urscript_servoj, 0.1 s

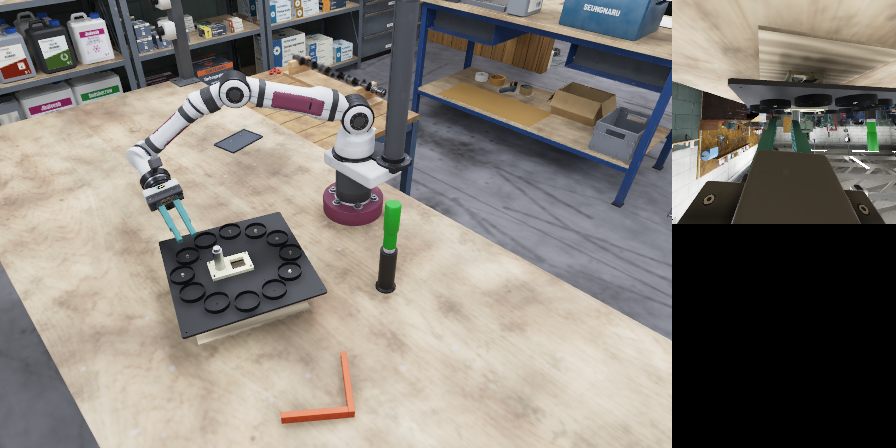R joints 31 68 60 18 114 14, 476 -55 127, 10 91 -41, -98 15 10, 20. Camera 798 796 810, -54 -58 -61, -74 67 1
servoj([0.5476, 1.1830, 1.0542, 0.3187, 1.9836, 0.2432])
rq_move(191)

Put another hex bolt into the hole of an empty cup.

servoj([0.6364, 1.0776, 1.2660, 0.3688, 1.8744, 0.2939])
